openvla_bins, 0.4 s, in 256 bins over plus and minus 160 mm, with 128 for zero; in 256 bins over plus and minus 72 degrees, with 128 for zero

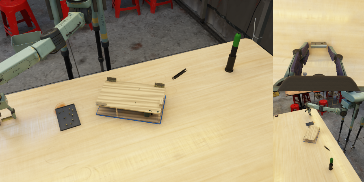R -618 127 1255, -3 62 78, 92 -29 27, 61. Base. Camera 1713, -3 -73 -68

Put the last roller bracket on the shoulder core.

129 129 130 128 128 128 129 128 128 128
